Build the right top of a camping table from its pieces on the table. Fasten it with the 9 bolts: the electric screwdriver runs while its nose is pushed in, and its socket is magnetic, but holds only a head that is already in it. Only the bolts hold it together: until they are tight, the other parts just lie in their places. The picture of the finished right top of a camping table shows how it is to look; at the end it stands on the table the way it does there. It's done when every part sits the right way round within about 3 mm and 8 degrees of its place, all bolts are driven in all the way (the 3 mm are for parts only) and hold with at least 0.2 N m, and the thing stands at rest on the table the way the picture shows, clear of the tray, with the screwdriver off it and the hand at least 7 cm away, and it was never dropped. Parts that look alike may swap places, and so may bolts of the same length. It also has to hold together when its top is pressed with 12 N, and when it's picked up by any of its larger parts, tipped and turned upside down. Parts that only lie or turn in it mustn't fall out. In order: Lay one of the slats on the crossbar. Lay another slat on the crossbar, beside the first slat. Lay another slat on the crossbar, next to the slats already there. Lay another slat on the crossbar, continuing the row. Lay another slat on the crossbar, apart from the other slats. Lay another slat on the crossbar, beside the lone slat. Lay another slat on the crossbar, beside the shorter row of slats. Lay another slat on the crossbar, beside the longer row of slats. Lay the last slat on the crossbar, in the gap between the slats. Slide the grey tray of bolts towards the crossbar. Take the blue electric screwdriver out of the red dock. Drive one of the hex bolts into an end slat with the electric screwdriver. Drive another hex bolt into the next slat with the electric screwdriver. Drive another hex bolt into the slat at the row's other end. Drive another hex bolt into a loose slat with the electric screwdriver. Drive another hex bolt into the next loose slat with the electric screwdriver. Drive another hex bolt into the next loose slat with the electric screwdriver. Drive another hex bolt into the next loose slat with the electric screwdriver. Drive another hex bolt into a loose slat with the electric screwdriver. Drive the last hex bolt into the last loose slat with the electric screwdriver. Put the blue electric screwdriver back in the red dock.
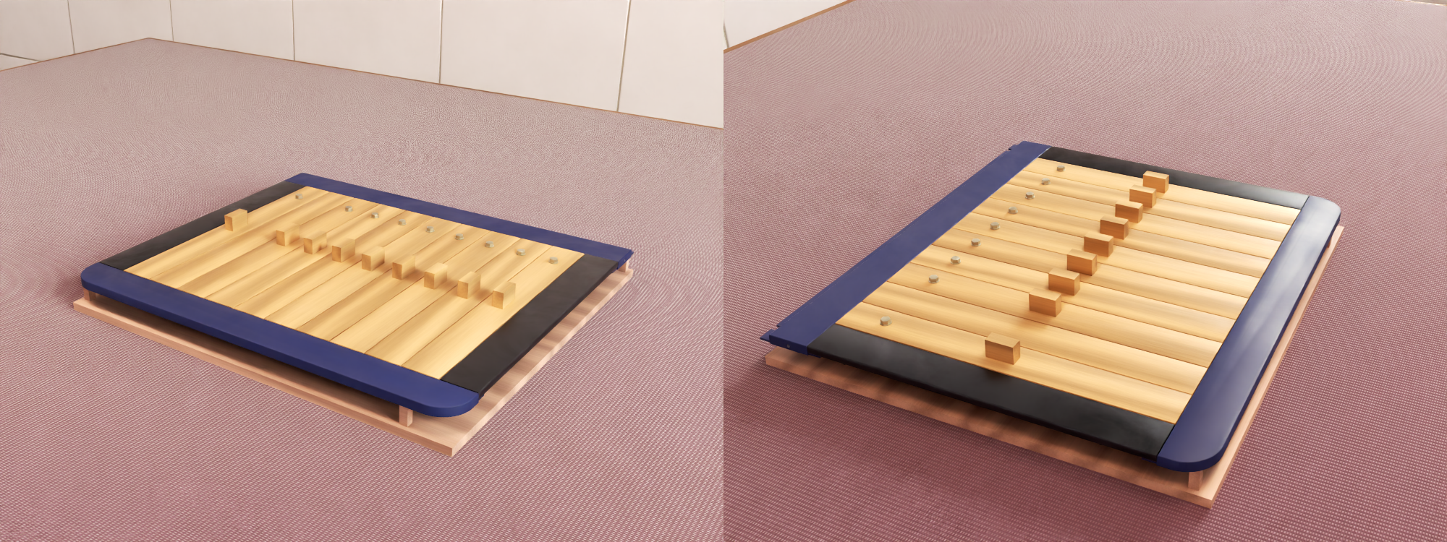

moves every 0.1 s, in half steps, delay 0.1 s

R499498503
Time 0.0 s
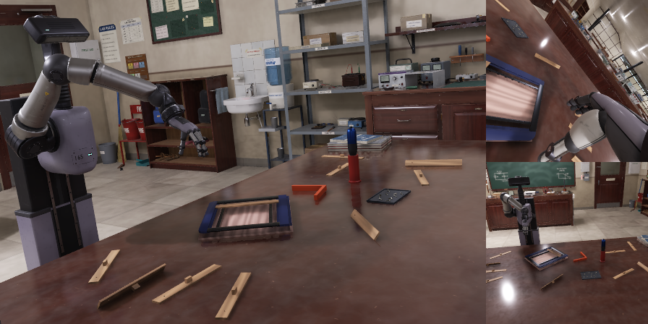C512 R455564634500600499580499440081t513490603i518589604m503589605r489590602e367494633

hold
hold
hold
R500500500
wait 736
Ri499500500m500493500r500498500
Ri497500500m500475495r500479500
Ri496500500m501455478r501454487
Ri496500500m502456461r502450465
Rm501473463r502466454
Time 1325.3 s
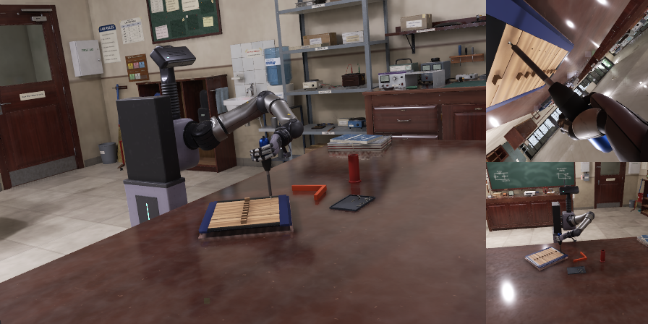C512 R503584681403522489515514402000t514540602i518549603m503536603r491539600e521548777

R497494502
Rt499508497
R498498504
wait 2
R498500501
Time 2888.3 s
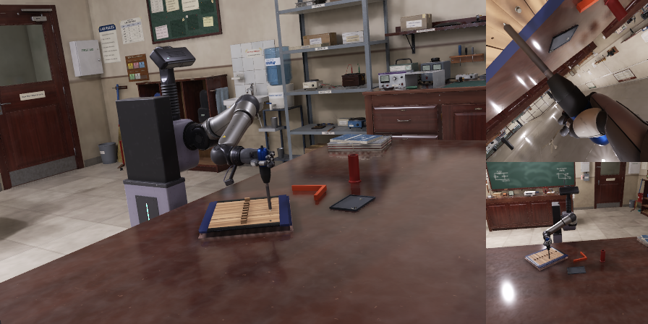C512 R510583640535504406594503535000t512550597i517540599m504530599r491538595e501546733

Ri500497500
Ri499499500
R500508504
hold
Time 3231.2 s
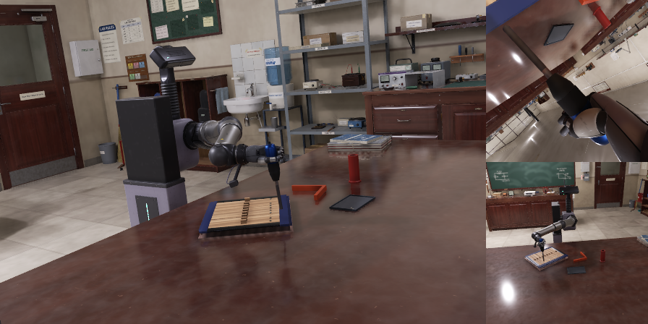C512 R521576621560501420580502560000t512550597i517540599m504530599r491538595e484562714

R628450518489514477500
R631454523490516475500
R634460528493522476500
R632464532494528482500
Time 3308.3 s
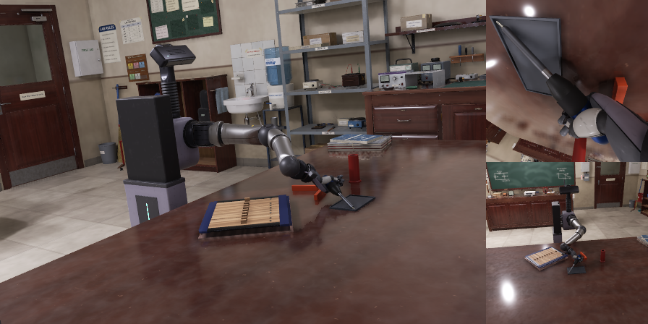C512 R574614685598490516505596526000t512550597i517540599m504530599r491539595e519578747

hold
hold
hold
hold
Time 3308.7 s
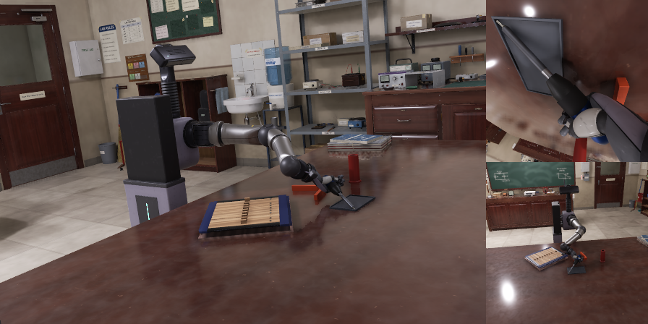C512 R574614684598490516505596527000t512550597i517540599m504530599r491539595e519578747

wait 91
R498498501
hold
R497498499
R499498498
hold
hold
R499498498
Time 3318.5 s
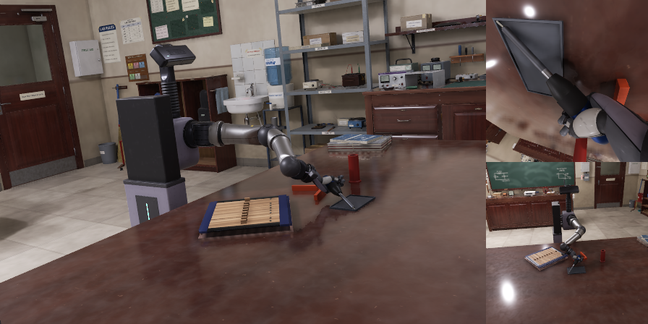C512 R574614684598490516505596526000t512550597i517540599m504530599r491539595e519578746

hold
R499498498
R499498498
hold
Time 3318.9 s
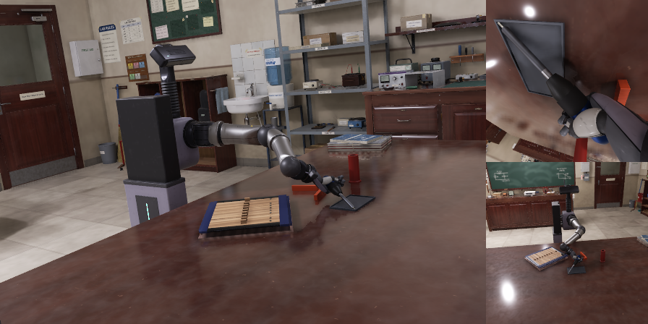C512 R574614684598490516505596526000t512550597i517540599m504530599r491539595e518577745

R501498497
R498496501
R500496500
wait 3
R498498501
R498496501
R498488504
R496480509
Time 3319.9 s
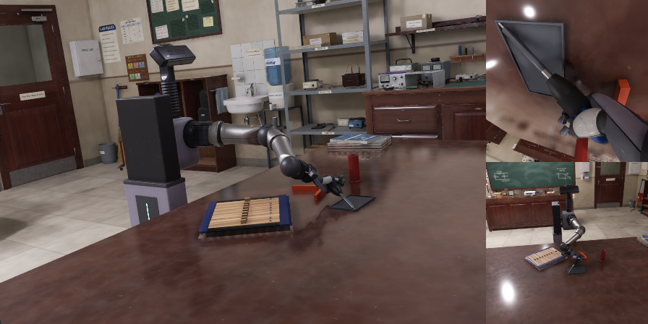C512 R574614683598490515505596527000t512550597i517540599m504530599r491539595e518577745

R496476516
R494476522500500500500
R497482518
hold
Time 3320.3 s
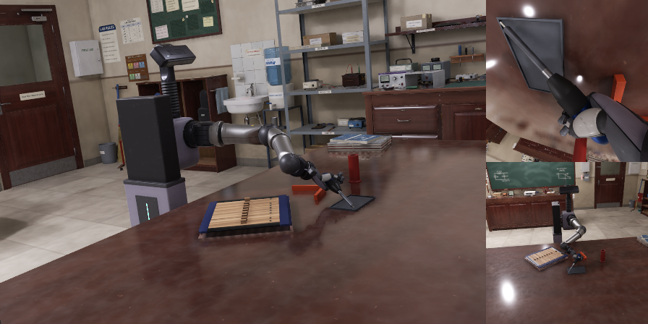C512 R574611685598490515505596527000t512550597i517540599m504530599r491539595e520577748

R499494505
hold
hold
hold
hold
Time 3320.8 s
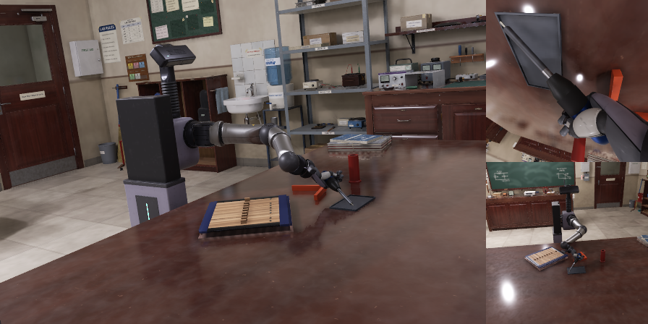C512 R574611686598490515505596527000t512550597i517540599m504530599r491539595e520577749

hold
hold
hold
hold
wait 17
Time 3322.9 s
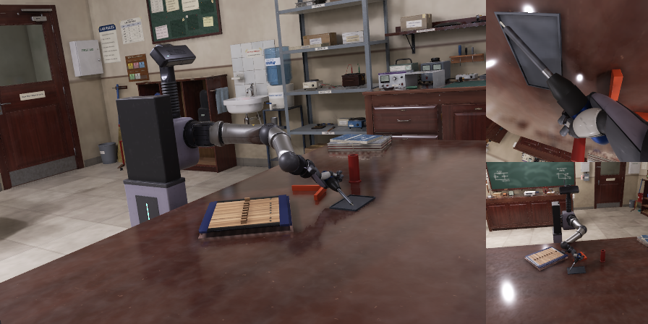C512 R574611686598490515505596527000t512550597i517540599m504530599r491539595e520577749

hold
hold
hold
hold
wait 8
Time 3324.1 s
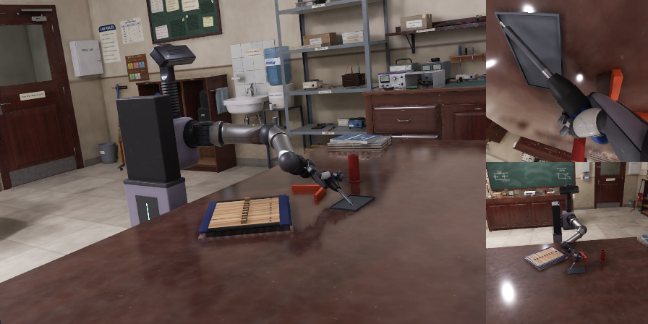C512 R574611686598490515505596527000t512550597i517540599m504530599r491539595e520577749

hold
hold
hold
hold
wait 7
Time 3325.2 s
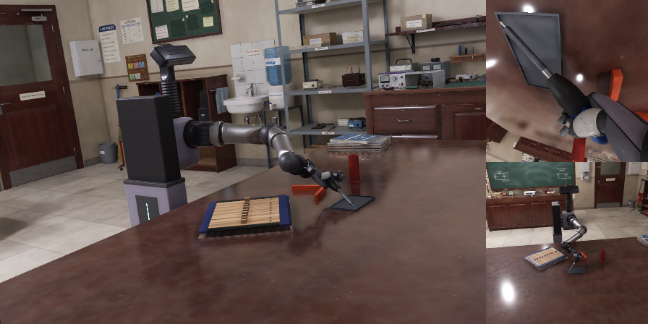C512 R574611686598490515505596527000t512550597i517540599m504530599r491539595e520577749

hold
hold
hold
hold
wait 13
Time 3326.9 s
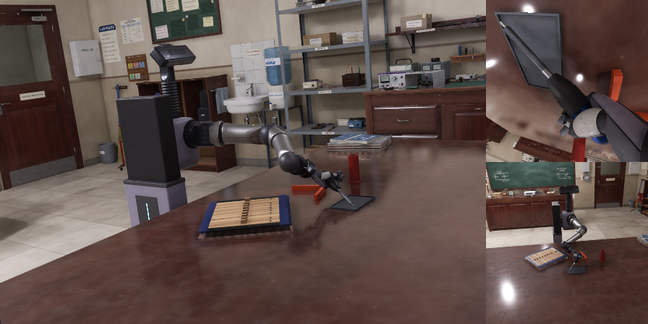C512 R574611686598490515505596527000t512550597i517540599m504530599r491539595e520577749

hold
hold
hold
hold
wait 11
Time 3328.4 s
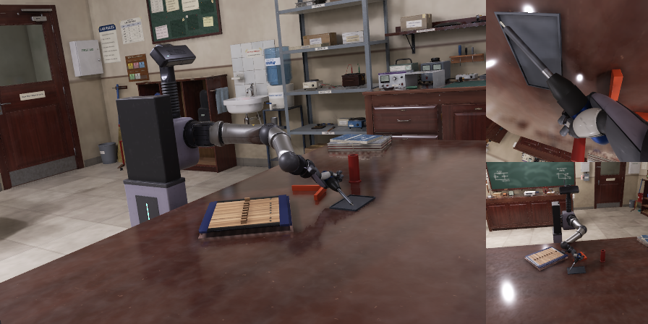C512 R574611686598490515505596527000t512550597i517540599m504530599r491539595e520577749

hold
hold
hold
hold
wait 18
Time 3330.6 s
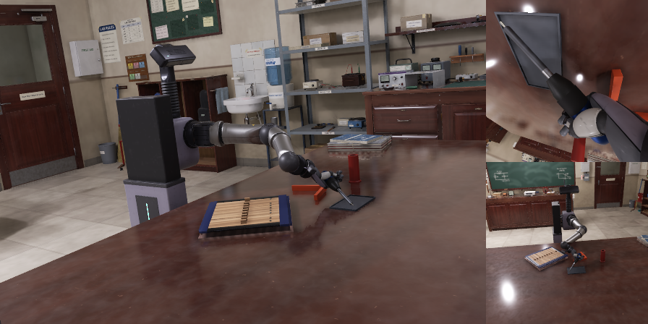C512 R574611686598490515505596527000t512550597i517540599m504530599r491539595e520577749

hold
hold
hold
hold
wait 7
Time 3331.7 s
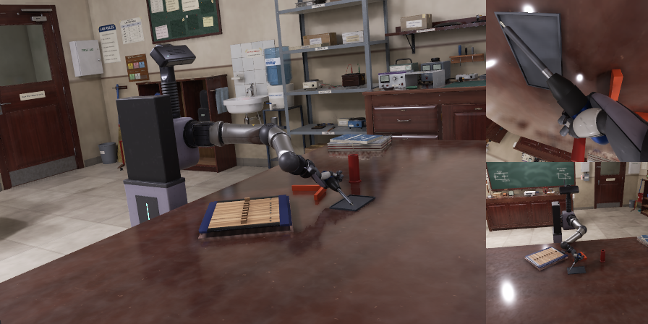C512 R574611686598490515505596527000t512550597i517540599m504530599r491539595e520577749

hold
hold
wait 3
R498496504498500501500
R496496505493496504500
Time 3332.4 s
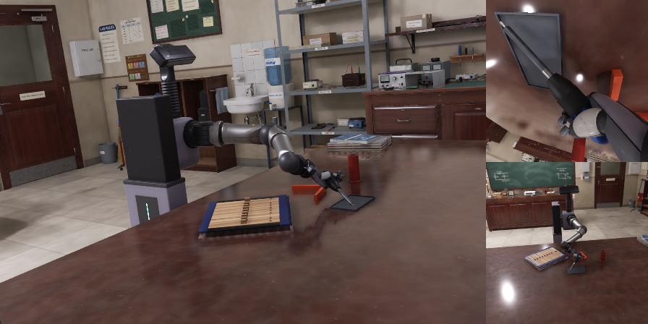C512 R574611686598490515505596527000t512550597i517540599m504530599r491539595e520577749

R494496506484492509500
R492498507476486514500
R491498508467482519500
R491496508464478521500
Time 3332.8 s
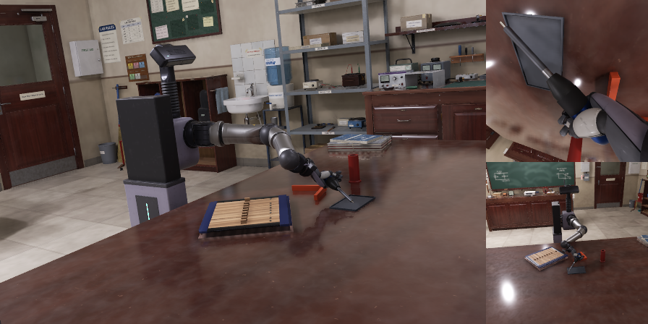C512 R573611687598496520500598519000t512550597i517540599m504530599r491539595e521577750

R489496509460478523500
R489496509460476523500
R489494509460476523500
R488492507461476525500
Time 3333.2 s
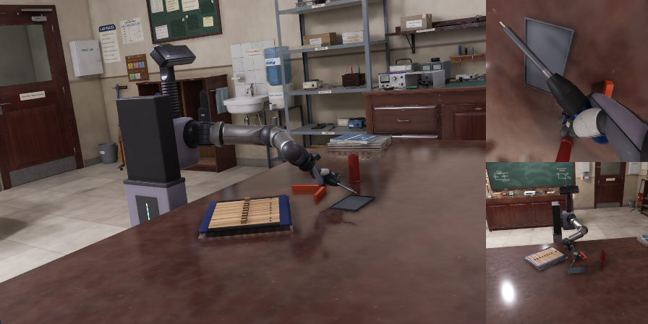C512 R571611688594514532486599497000t512550597i517540599m504530599r491539595e521579752

R486492508463476524500
R486492508464474526500
R483490507464474526500
R484488505465474527500
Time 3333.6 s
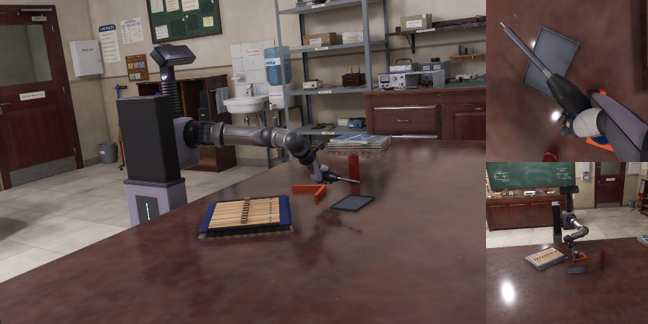C512 R569610689586533539475594475000t512550597i517540599m504530599r491539595e522580754

R483488503465474527500
R483486503465474527500
R480484502466474529500
R480480502466474529500
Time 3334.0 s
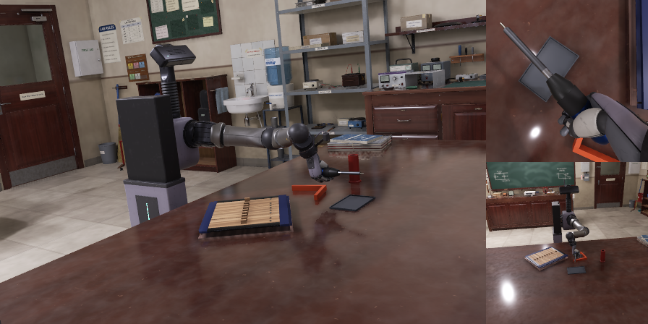C512 R567609690571556543467580451000t512550597i517540599m504530599r491539595e522583756

R479480500469474530500
R478478499470476531500e495516496
R476478498471476533500
R474476494470476536500e501498502
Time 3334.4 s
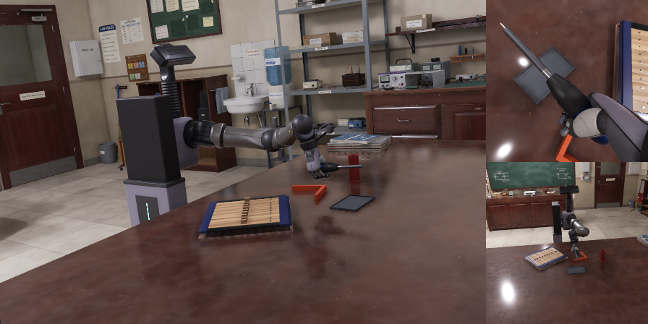C512 R564607690556572541463567435000t512550597i517540599m504530599r491539595e522584756

R473474493472476535500e504488507
R471472489473478537500
R468470484471480538500e503490501
R465468479471480538500
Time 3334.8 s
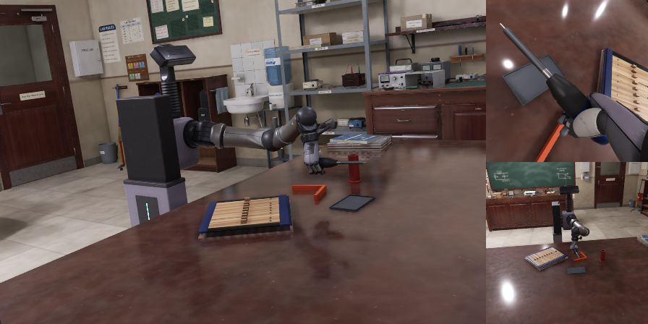C512 R559604688535587535460548421000t512550597i517540599m504530599r491539595e522584756

R463466475471482538500
R460462470472482539500
R458462464472482539500
R455462459474482538500
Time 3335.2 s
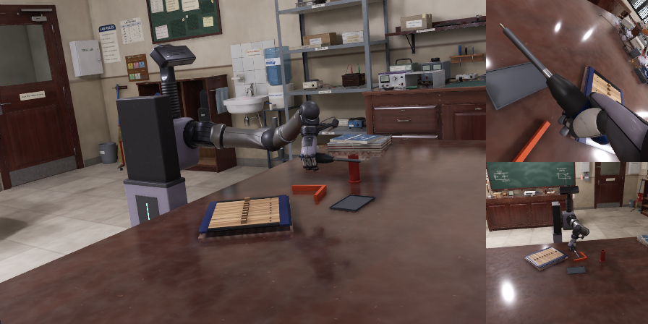C512 R553599684512597523461526411000t512550597i517540599m504530599r491539595e522584756

R453462455474480538500
R451462452475480540500
R449462448476480539500
R447464445476478539500
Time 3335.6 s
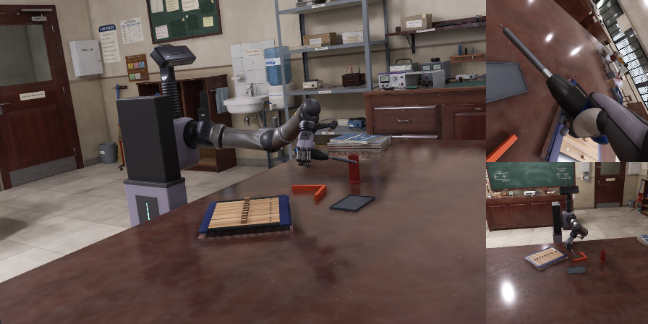C512 R545594676488599509468505405000t512550597i517540599m504530599r491539595e521584752

R446466443479476540500
R445466442481476539500
R445466442482476541500
R448468442485476541500
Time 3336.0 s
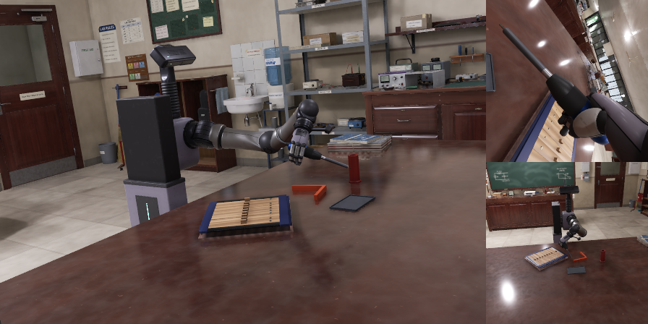C512 R536589666466594496481489402000t512550597i517540599m504530599r491539595e520585749

R450470446485476541500
R450470450487476542500
R449470451488476544500
R446472455490476543500e491512489
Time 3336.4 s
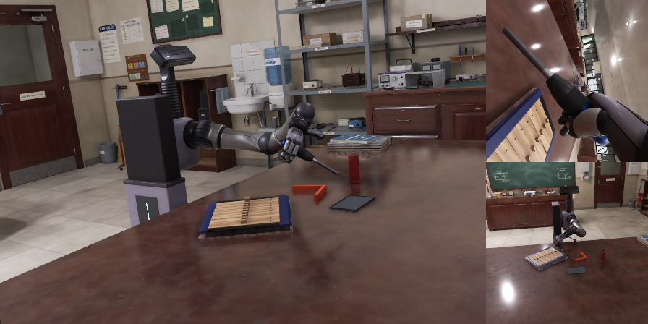C512 R528585657447583483499479402000t512550597i517540599m504530599r491539595e518585747

R447474457493476543500
R448476458493476543500
R450478457496476544500
R454478460496478544500
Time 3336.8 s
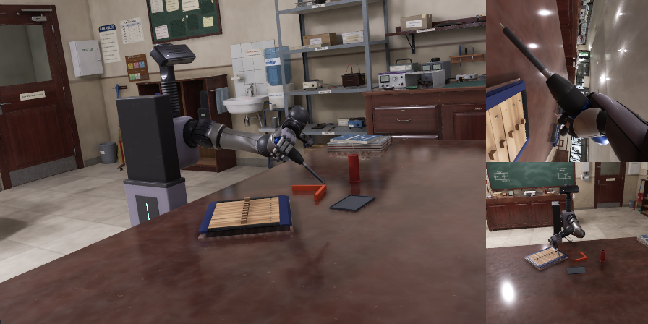C512 R519581649431567472517477404000t512550597i517540599m504530599r491539595e517587746

R456478463497478546500
R458478467498480545500
R460480470499480547500
R461480472501480546500
